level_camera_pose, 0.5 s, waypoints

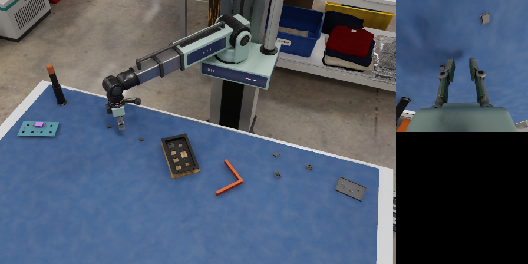R -334 1314 1212, 1 100 0, 30 0 -95, 31. Base. Camera 1390, 1 75 66, 100 -1 0
R417828553501600500530500405031 B500500500

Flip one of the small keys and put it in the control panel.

R414828554513599502511500401043
